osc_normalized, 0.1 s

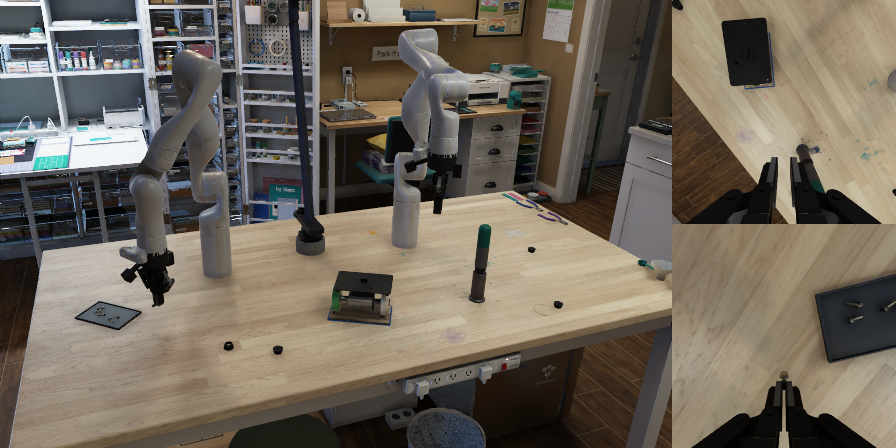R 283 -527 69, 0 0 -100, -83 -56 0, 3. L 466 209 315, 0 0 -100, -83 55 0, 13. Camera 1773 -579 891, -86 33 -39, 35 94 1

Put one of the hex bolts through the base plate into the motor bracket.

[0.037, 0.063, 0.006, -0.004, -0.008, 0.157, 1.00, 0.019, -0.068, -0.026, -0.003, 0.001, 0.162, 0.69]
